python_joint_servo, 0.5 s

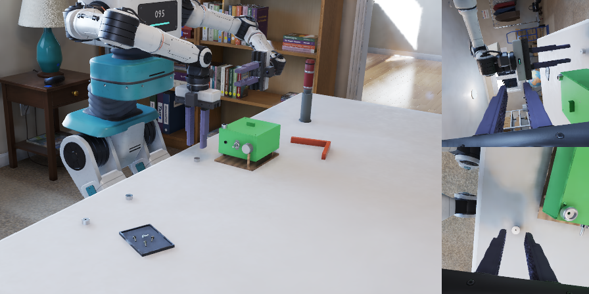R joints 97 33 -113 117 -93 71 -6, 368 -112 61, 0 0 -100, 100 0 0, 34. L joints 57 65 -81 106 -5 49 -20, 400 75 230, 0 -100 0, 0 0 -100, 30. Torso joints 330. Camera 1226 -1449 615, -47 81 -34, 86 51 3
right.servo_j([1.694, 0.568, -1.966, 2.050, -1.631, 1.232, -0.104])
right.gripper.move(0.034)
left.servo_j([1.003, 1.135, -1.409, 1.856, -0.095, 0.858, -0.358])
left.gripper.move(0.030)
torso.move(0.330)

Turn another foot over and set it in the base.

right.servo_j([1.639, 0.554, -1.996, 2.021, -1.693, 1.196, -0.098])
